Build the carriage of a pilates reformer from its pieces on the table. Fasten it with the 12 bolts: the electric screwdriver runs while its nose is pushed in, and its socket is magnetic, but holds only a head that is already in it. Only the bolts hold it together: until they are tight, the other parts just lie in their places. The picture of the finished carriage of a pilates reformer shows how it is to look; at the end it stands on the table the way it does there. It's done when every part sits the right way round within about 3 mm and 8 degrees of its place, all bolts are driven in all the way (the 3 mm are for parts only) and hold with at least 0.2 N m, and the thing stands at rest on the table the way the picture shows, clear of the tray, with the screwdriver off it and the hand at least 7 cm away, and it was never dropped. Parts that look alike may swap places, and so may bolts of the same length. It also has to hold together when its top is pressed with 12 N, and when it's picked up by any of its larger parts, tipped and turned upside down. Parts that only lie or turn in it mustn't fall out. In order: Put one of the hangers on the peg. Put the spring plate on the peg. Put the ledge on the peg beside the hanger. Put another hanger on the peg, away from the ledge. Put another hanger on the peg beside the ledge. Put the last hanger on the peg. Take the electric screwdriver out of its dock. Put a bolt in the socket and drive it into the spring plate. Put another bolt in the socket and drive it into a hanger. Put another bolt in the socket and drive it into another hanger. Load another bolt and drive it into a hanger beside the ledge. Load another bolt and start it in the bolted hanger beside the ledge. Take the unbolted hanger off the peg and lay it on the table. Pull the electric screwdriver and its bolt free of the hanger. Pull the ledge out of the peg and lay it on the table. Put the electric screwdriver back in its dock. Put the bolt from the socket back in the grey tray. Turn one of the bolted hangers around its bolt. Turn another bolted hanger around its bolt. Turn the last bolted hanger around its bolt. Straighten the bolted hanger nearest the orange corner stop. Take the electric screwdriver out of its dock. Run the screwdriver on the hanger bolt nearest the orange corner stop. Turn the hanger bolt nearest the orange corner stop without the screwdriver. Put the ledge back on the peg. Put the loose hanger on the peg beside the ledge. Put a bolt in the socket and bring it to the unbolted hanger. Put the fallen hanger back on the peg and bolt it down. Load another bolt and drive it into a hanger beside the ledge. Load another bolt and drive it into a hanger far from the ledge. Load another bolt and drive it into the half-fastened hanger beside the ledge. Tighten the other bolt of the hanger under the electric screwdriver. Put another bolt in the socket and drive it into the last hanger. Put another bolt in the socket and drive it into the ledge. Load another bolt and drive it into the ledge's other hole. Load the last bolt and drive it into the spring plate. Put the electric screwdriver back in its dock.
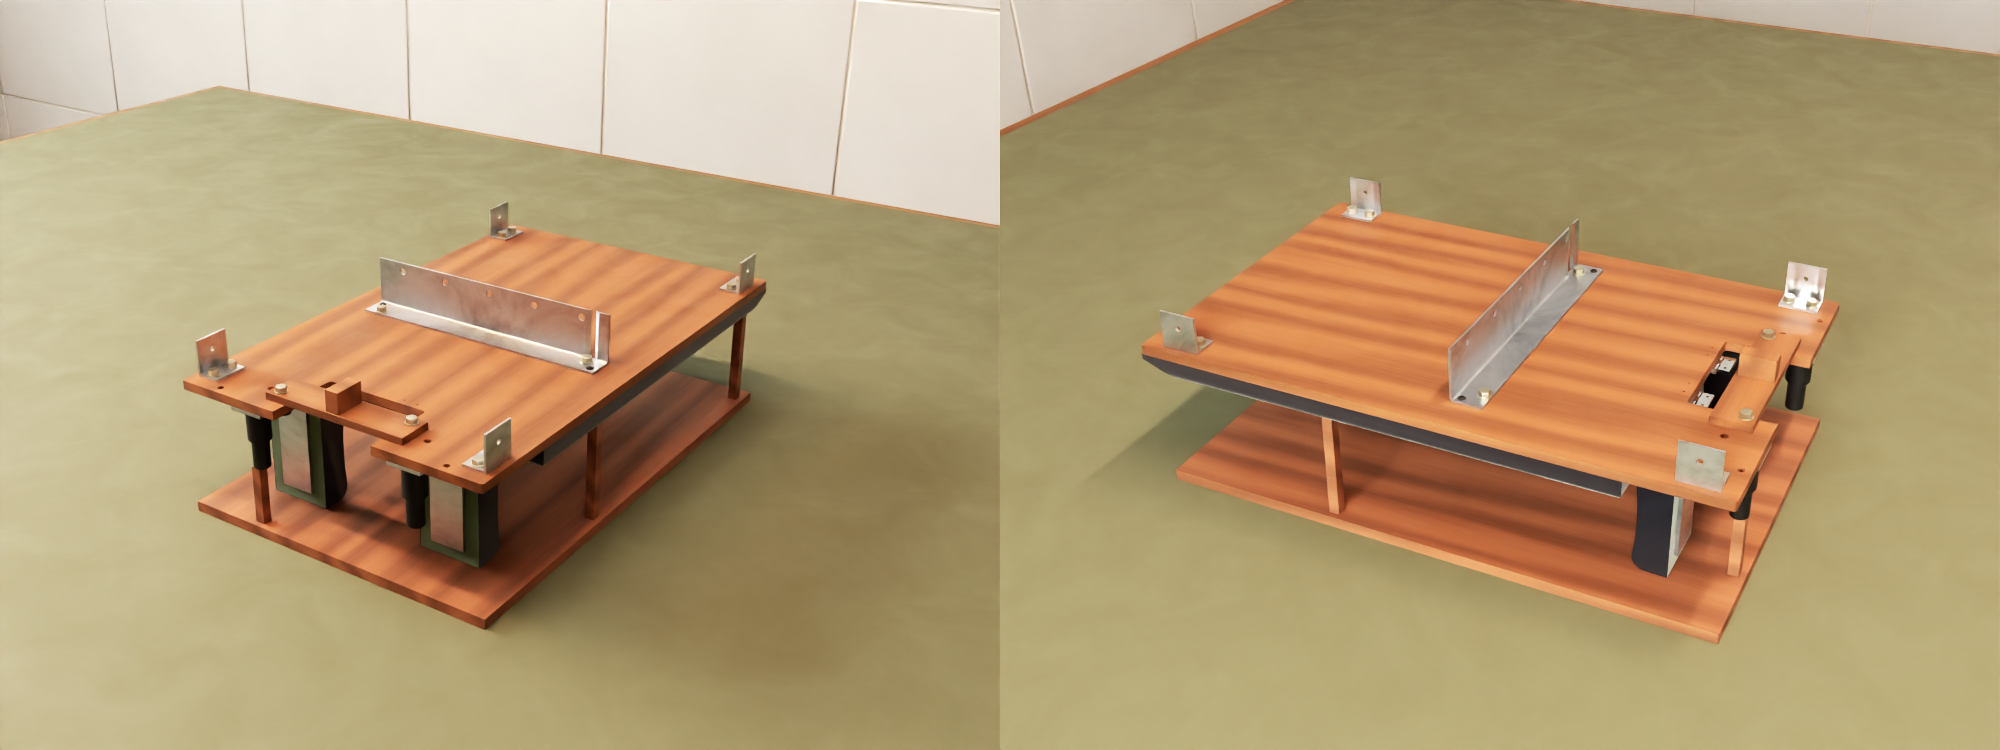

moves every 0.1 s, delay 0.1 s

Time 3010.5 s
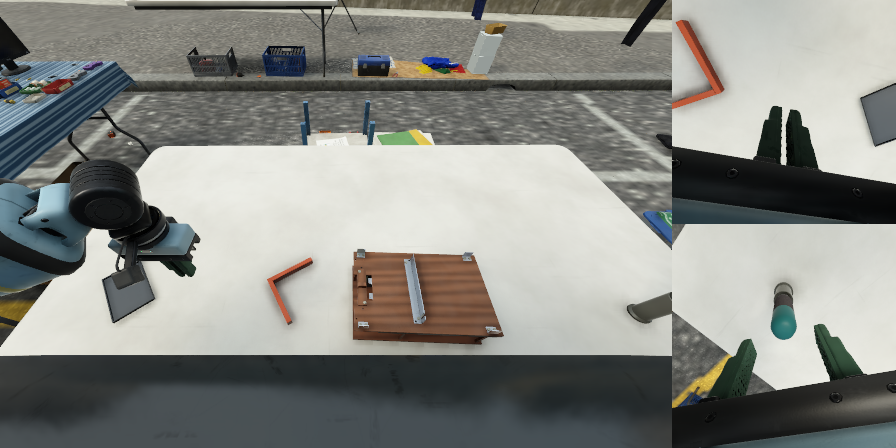C552 R692590300499600499413500549062e646545240 L426611306500600499400500500007e366565258

R500499500
hold
hold
hold
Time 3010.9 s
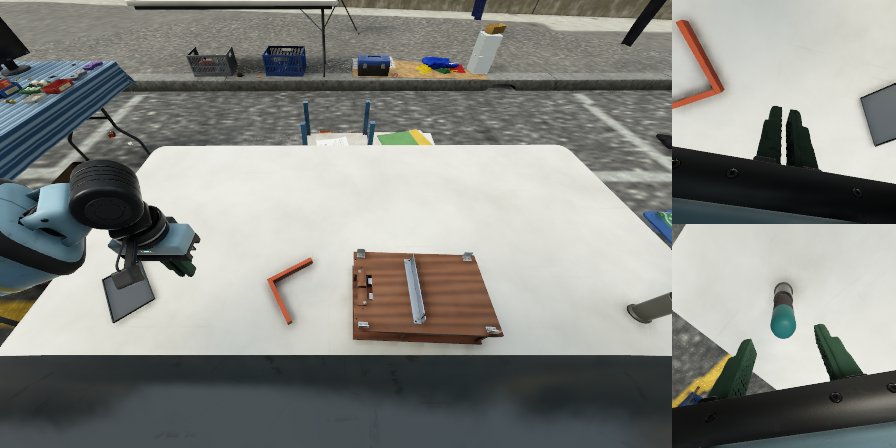C552 R692589300499600499413500549062e646545240 L426611306500600499400500500007e366565258

hold
hold
hold
hold
